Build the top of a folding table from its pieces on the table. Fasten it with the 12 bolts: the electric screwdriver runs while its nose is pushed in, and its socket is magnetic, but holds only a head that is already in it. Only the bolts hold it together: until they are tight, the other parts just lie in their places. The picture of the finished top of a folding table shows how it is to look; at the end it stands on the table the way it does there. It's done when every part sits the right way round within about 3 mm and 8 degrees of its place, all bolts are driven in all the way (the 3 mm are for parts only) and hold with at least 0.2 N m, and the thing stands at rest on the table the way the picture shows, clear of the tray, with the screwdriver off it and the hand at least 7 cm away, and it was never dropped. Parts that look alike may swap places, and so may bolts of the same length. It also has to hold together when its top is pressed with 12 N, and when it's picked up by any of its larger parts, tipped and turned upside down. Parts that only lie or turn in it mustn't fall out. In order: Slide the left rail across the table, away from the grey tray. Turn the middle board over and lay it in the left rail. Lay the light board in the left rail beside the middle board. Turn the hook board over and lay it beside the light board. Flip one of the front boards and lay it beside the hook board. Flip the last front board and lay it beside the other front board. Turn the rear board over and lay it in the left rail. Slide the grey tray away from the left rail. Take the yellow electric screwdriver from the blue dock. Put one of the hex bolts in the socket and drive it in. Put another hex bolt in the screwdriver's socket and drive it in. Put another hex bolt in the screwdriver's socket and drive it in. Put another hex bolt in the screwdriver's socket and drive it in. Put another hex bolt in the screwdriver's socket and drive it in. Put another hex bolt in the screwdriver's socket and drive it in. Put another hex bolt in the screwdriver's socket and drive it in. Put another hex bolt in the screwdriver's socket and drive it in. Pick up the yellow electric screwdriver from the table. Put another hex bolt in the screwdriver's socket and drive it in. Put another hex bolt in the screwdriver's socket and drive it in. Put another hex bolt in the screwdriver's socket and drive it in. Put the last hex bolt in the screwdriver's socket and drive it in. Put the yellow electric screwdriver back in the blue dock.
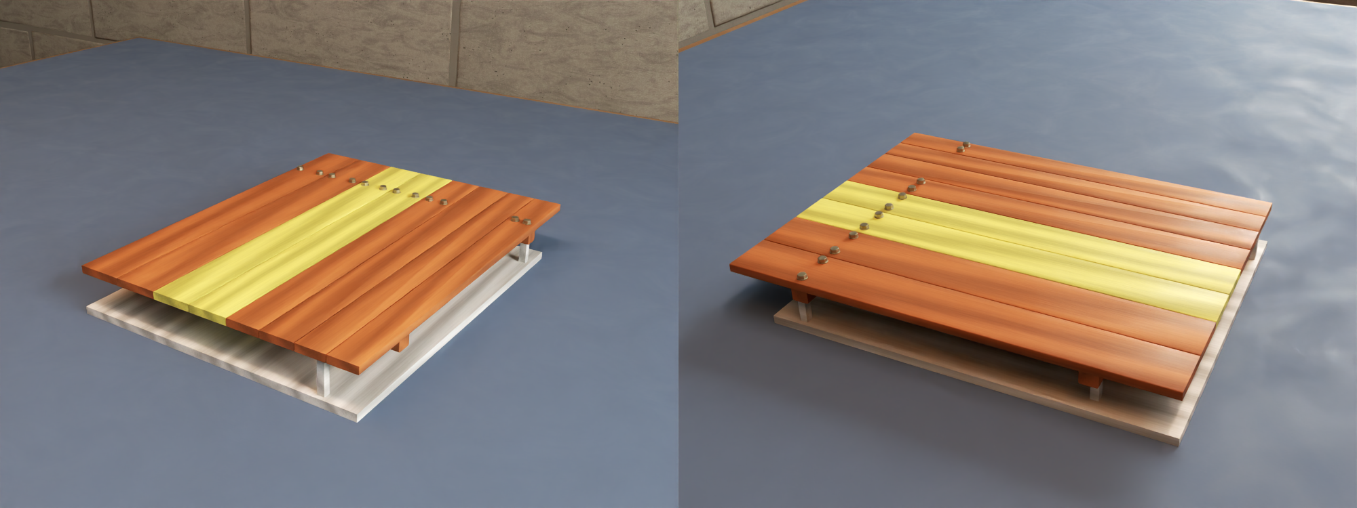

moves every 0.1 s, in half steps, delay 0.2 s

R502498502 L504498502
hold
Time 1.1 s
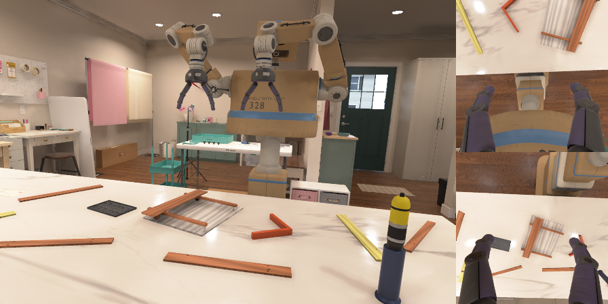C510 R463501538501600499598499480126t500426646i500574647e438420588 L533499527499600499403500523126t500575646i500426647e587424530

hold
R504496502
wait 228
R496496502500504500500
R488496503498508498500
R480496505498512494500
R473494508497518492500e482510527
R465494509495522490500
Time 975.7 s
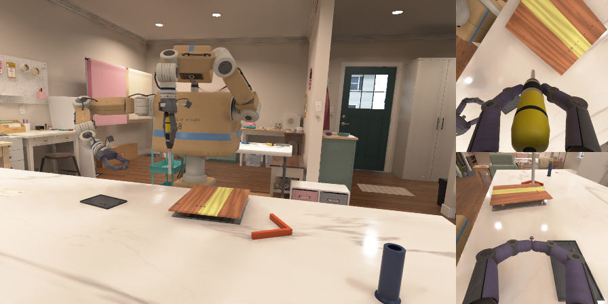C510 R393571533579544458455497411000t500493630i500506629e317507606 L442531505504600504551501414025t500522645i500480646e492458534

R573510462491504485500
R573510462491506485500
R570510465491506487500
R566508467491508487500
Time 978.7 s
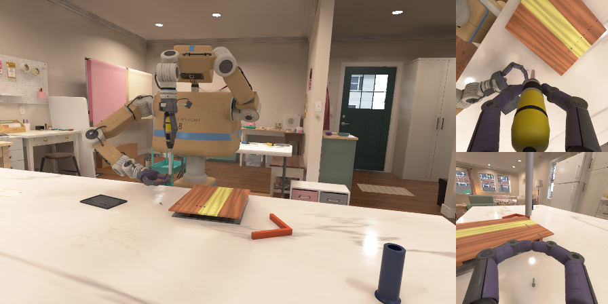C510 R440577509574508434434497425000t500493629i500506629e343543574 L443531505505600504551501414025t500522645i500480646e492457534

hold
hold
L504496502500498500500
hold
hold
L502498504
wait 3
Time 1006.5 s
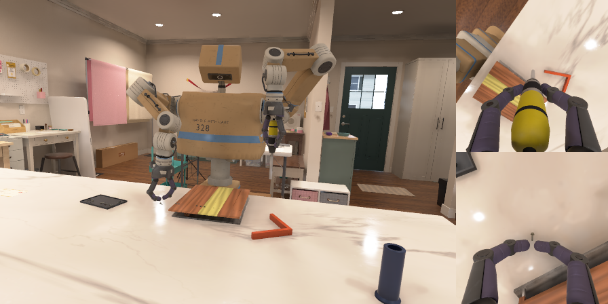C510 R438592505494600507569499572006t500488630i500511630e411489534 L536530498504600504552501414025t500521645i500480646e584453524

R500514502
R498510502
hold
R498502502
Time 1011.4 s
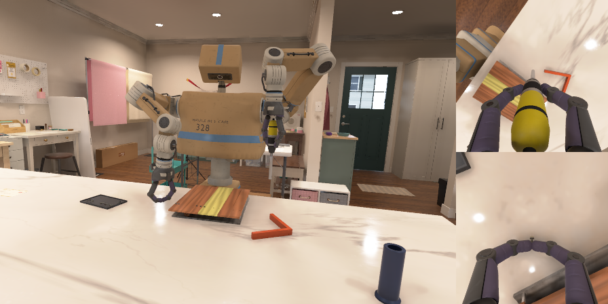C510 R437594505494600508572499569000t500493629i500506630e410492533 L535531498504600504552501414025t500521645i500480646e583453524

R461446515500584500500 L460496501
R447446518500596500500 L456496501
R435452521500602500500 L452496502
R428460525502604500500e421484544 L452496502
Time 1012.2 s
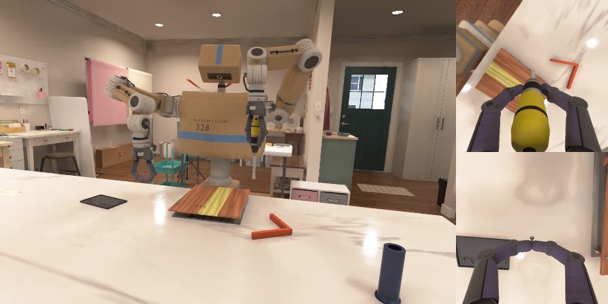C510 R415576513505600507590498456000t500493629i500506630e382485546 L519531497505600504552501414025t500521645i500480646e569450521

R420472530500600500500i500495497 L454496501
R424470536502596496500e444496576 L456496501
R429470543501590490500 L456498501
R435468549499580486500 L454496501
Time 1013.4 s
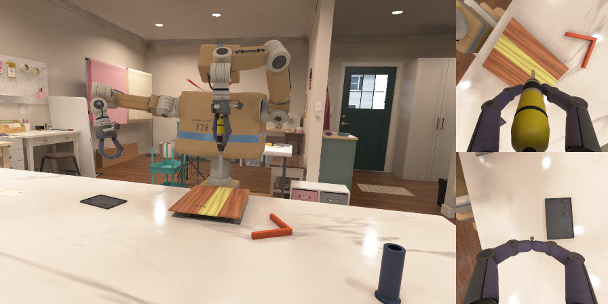C510 R378560542533592478450497413000t500493629i500506630e349497608 L489531496505600504552501414025t500521645i500480646e540453521

R517498513489504483500 L462496499
R523502506489502483500 L466498501
R530504500489498483500 L474498502
R536506495489496485500t500502499 L482496501
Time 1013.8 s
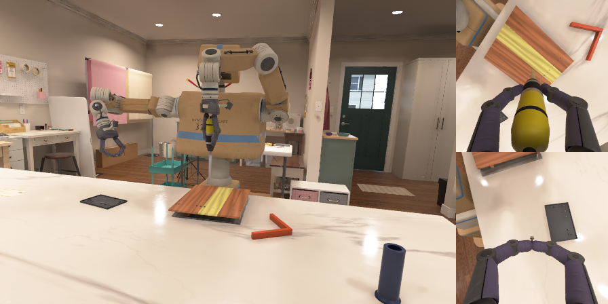C510 R379560546541586469444497418000t500493629i500506630e350504620 L480531496505600504552501414025t500521645i500480646e529455523

R541508491489496483500 L490496501
R547508486487494483500
R551510482487494485500
R556512476489494483500
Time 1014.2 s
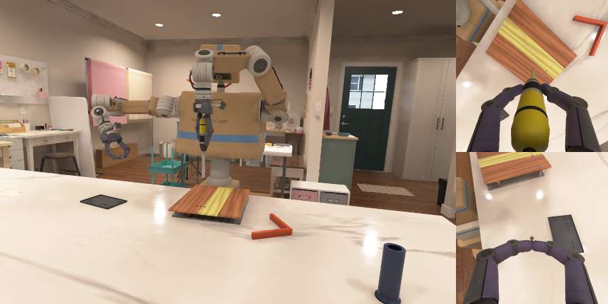C510 R386562544553576462445498417000t500493629i500506630e351506623 L474531495505600504552501414025t500521645i500480646e524457525

R560512473489492483500
R562512471489492485500
R566514467489494483500
R570514465489494483500
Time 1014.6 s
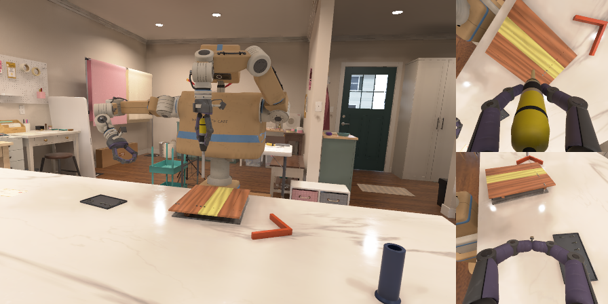C510 R397564540563567460448498415000t500493629i500506630e350506620 L474531495504600504552501414025t500521645i500480646e524457525

R570514465489496485500
R571514463489496483500
R571516463491498483500e501520428
R573516460491498483500 Le496498504
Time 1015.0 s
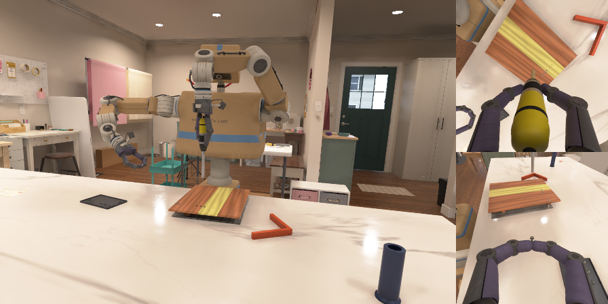C510 R413568531573555459453497412000t500493629i500506630e349504609 L474531495504600504552501414025t500521645i500480646e524457525

R573514460491500485500e511536429
R573512460489500485500
R573514462491502485500
R571510461491504487500
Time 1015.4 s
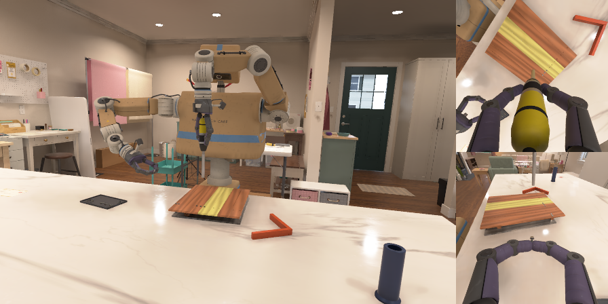C510 R428572523580543458454497411000t500493629i500506630e350508593 L474531495504600504552501414025t500521645i500480646e524456525

R569510463491506487500
R570510465491506487500 L502496504
R566508467491508487500e534546449
R564508469491508487500
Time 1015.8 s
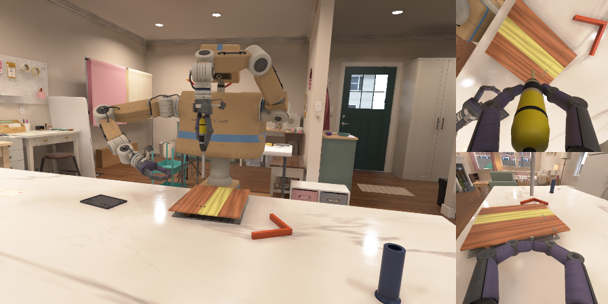C510 R443575514583531454453497412000t500493629i500506630e355518580 L474531495504600504552501414025t500521645i500480646e524456525

R562506471493510488500
R560504471493512490500
R556504474493514490500i500495497
R553502478493514490500
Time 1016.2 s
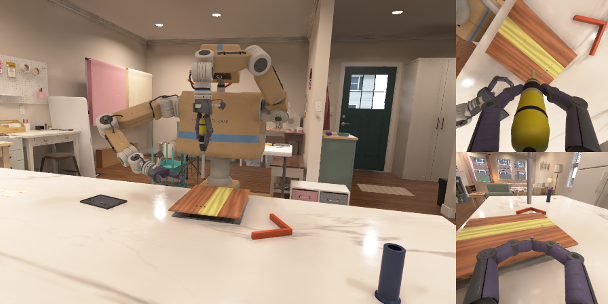C510 R457577507583520448448497415000t500493629i500506630e362528570 L474531495504600504552501414025t500521645i500480646e524456525

R551500480493516492500
R547500484493518492500e543544483
R541498489494518494500
R537496491494520494500
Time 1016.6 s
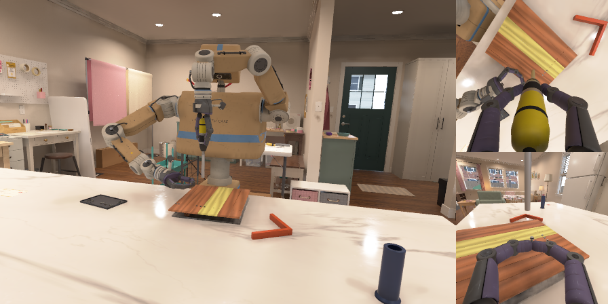C510 R468577501579512440439497420000t500493629i500506630e371538566 L474531495504600504552501414025t500521645i500480646e524456525

R534494495496520494500
R528494500496522496500
R524490502496524496500
R520488504496524498500
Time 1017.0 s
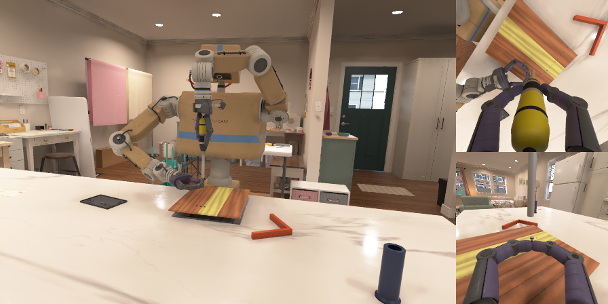C510 R476577499570506429429497429000t500493629i500506630e379547565 L474531495504600504552501414025t500521645i500480646e524456526

R517488507498522500500
R512488505498520500500
R510488503498516498500
R510488497500510498500
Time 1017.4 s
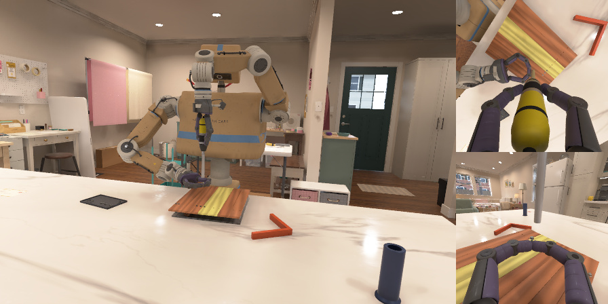C510 R479575499558504418418497442000t500493629i500506630e387556567 L474531495504600504552501414025t500521645i500480646e524456526

R508490493500506500500
R508492493e511498489
R508496495
R506496498
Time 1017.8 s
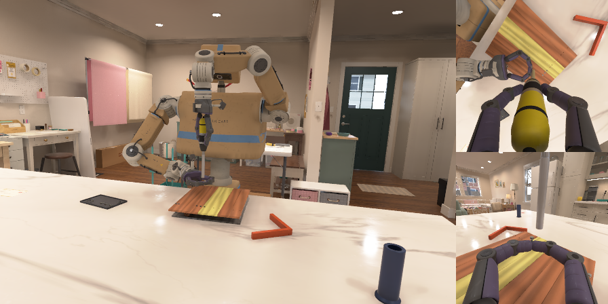C510 R481573498551503414414497449000t500493629i500506630e392559568 L474531495504600504552501414025t500521645i500480646e524456526

hold
hold
hold
hold
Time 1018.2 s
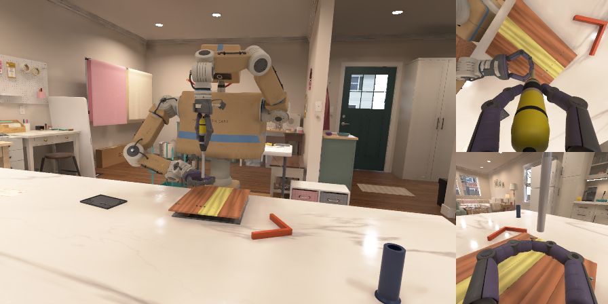C510 R482573497550503414414497449000t500493629i500506630e393559567 L474531495504600504552501414025t500521645i500480646e524456526

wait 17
Ri500495496
hold
hold
hold
hold
Rt500502500
hold
hold
R498496500 L504496502500494500500
R496492498 L504496504500488500500
R494490498 L502496504500488500500
R492490497 L502498502500492500500
R492490497 L502498502500496500500
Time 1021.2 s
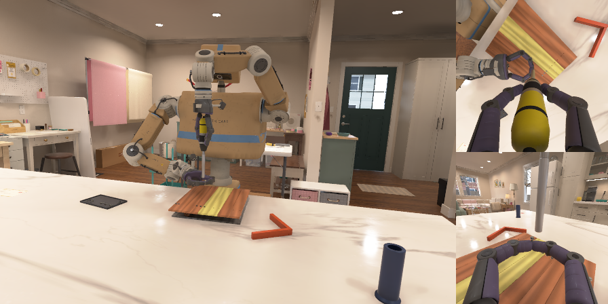C510 R481573497550503414414497449000t500494629i500506630e393558567 L474531495504600504555501417025t500521645i500480646e524456525

R496492498
R498492500
hold
R500496502
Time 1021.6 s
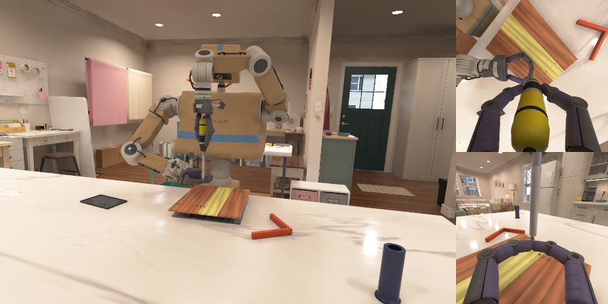C510 R479571496551503414414497449000t500494629i500506630e391557567 L474531495504600504559501419025t500521645i500480646e524457525

hold
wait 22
L502500502
hold
L502496504500498500500
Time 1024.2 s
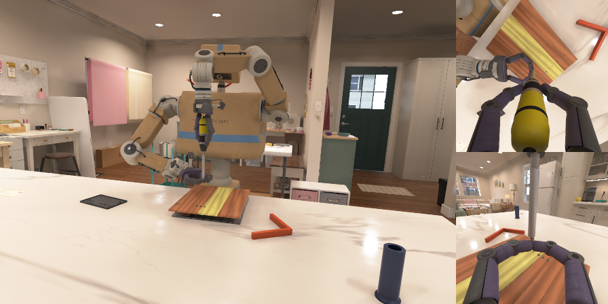C510 R479571496550503414414497449000t500494629i500506630e390557567 L474531495504600504558501419025t500521645i500480646e524457525

L502496504500492500500
R500496502 L502496502498486500500
L502496502498486502500
L502498502500486502500
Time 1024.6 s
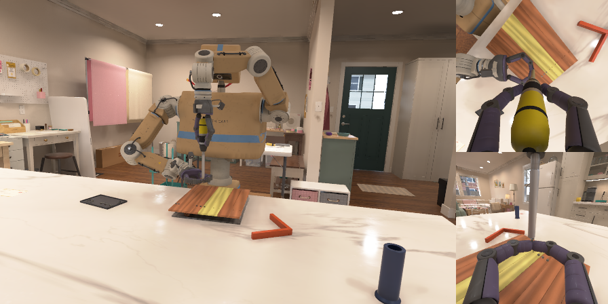C510 R479571496550503414414497449000t500494629i500506630e390557567 L474531495504600504562501421025t500521645i500480646e524457525

L504498502500488500500
L504498504500490500500
L502496504500490500500
L502496502500490500500
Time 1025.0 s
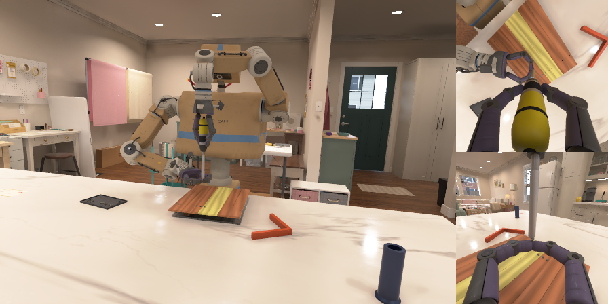C510 R479571496551503414414497449000t500494629i500506630e390557567 L474531495503600504569501427025t500521645i500480646e524457524

L502498502500492500500
L502498504500492500500
L502498502500492500500
L504496502500492500500
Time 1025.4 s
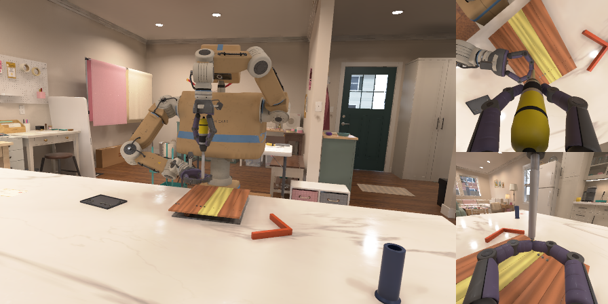C510 R479571496551503414414497449000t500494629i500506630e390557567 L474531494503600505573501432025t500521645i500480646e524458524

L504496502500494500500
L502496504500494500500
L502498504500494500500
L502498502500494500500
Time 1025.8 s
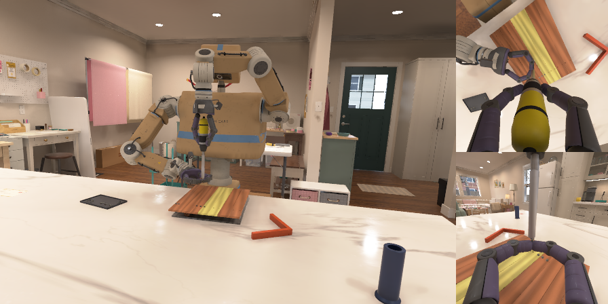C510 R479571496550503414414497449000t500494629i500506630e390557567 L474531494503600505577501436025t500521645i500480646e524458523

L504496502500492500500
L502496502500492500500
L502496502500494500500
L502498504500494500500
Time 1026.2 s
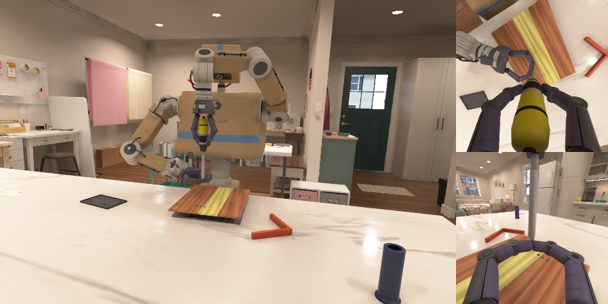C510 R479571496550503414414497449000t500494629i500506630e390557567 L474531494503600505580501440025t500521645i500480646e524458523

L504498504498492500500
L504496504498490500500
L502496504500490500500
L502496502500490500500
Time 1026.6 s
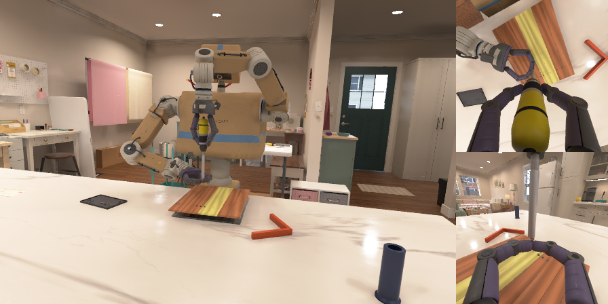C510 R479571496551503414414497449000t500494629i500506630e390557567 L474531494503600505583500445025t500521645i500480646e524459523

L502498502500488500500
L504498502500486502500
L504498502500482502500
L502496504500482500500
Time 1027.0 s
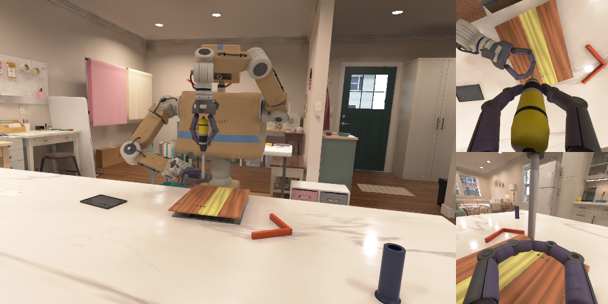C510 R479571496551503414414497449000t500494629i500506630e390557567 L474531494502600505588501452025t500521645i500480646e524459522

L502496504
L502498504500502500500
hold
hold
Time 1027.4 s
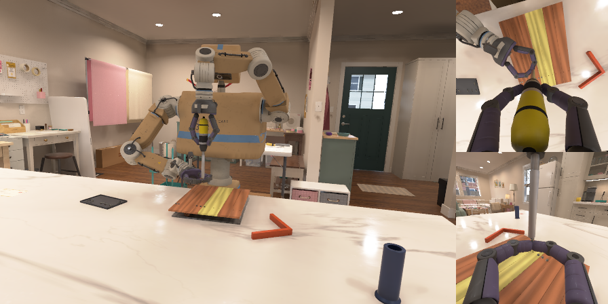C510 R479571496550503414414497449000t500494629i500506630e390557567 L475531494501600505592501461025t500521645i500480646e525459521

hold
hold
Le489518491
hold
hold
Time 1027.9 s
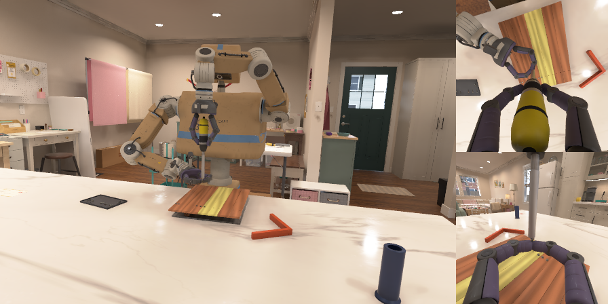C510 R479571496550503414414497449000t500494629i500506630e390557567 L475531493501600505591501459025t500521645i500480646e525459521

hold
hold
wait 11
L502498502500496500500
L500498502500492500500
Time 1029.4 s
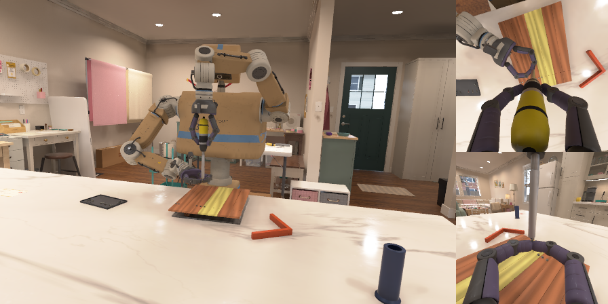C510 R479571496550503414414497449000t500494629i500506630e390557567 L475531494501600505591501459025t500521645i500480646e524461520

L500498502500488500500
L502496504500488500500
L504496504500488500500
L504496502500488500500i500533483
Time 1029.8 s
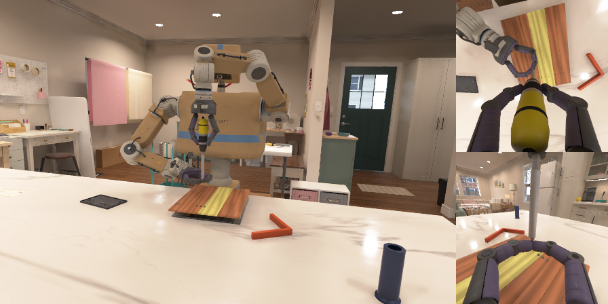C510 R479571496550503414414497449000t500494629i500506630e390557567 L474531493501600506593501464025t500521645i500480646e523462520

L502498502500488500500
L502498502500488500500
L504496504498488500500
L504496504498488500500
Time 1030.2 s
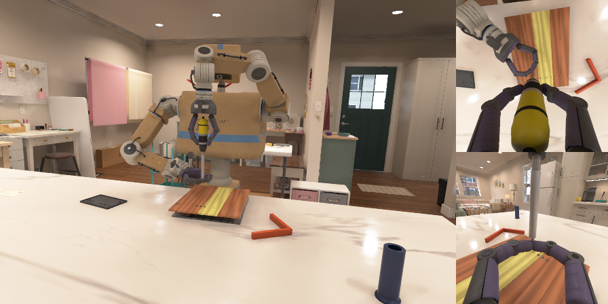C510 R479571496551503414414497449000t500494629i500506630e390557567 L474531493501600506596501474025t500521645i500480646e524462520

L504496504500488502500
L502498502500488502500
L502498502500488500500
L502496502500490500500
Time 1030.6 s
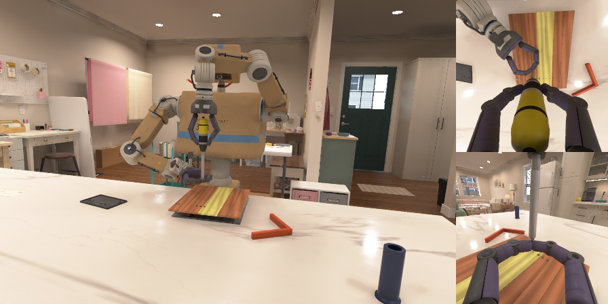C510 R479571496551503414414497449000t500494629i500506630e390557567 L475531493500600505598501482025t500521645i500480646e525462519

L502496504500488500500
L504496504500488500500
L504496504500488500500
L504498502500488500500
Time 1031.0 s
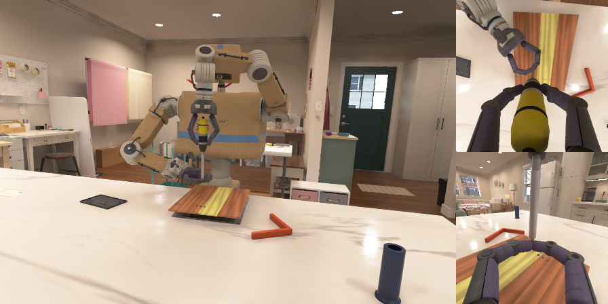C510 R479571496550503414414497449000t500494629i500506630e390557567 L475531493500600505599501490025t500521645i500480646e525462519

L502498502500488500500
L502496502500488500500
L502496504500488500500
L504498504500488500500
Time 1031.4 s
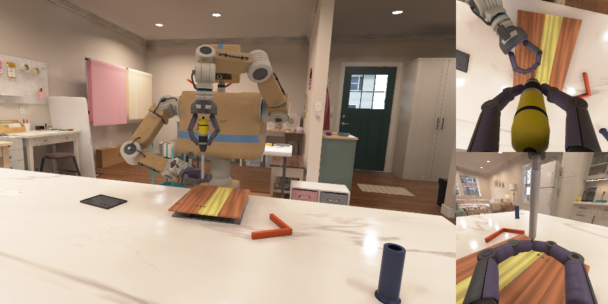C510 R479571496551503414414497449000t500494629i500506630e390557567 L475531492499600506600501500025t500521645i500480646e525462519

L504498502500490500500
L504496502500490500500
L502496504500488500500
L502496504498488500500
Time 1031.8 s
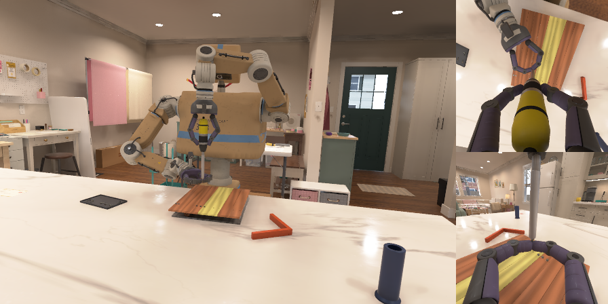C510 R479571496551503414414497449000t500494629i500506630e390557567 L476531492499600506600500507025t500521645i500480646e525462519

hold
L502498504500502502500
L502498504500506502500
L504498502500504500500
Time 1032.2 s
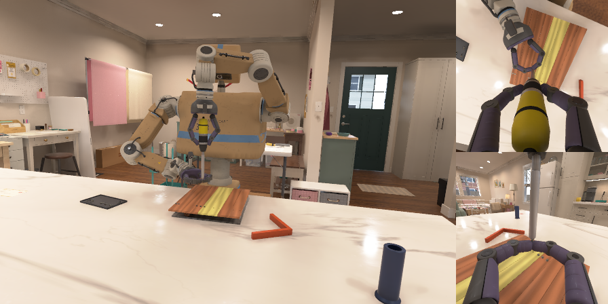C510 R479571496551503414414497449000t500494629i500506630e390557567 L476531492499600505599500515025t500521645i500480646e526462519

hold
hold
L502496504
hold
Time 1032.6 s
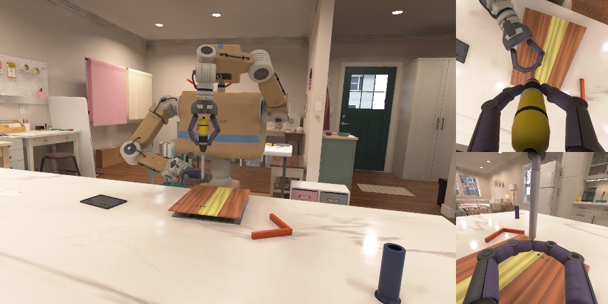C510 R479571496550503414414497449000t500494629i500506630e390557567 L476531492499600505599501512025t500521645i500480646e526462518

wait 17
L502498504500504500500
L502498504500508500500
L504498504500512500500
L504498504500512500500
L502498504500512500500
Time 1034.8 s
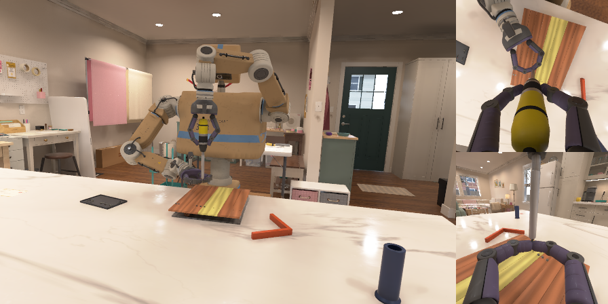C510 R479571496550503414414497449000t500494629i500506630e390557567 L475531492499600505600501510025t500521645i500480646e526462519

L502498502500512500500
L502498502500512500500
L504498504500512500500
L504498504500512500500
